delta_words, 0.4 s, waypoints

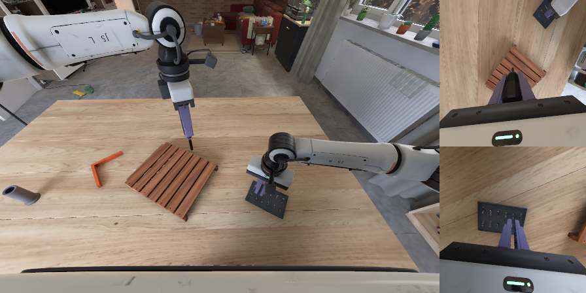R 153 538 230, 0 100 0, -88 0 48, 8. L -102 323 344, 0 100 -1, 34 0 -94, 29. Base. Head 0 50. Camera 580, 0 77 64, 100 0 0

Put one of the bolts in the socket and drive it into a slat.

R right 0 tipaway 0 open 1 L right 15 up 2 away 3 cw 2 tipright 1 close 29
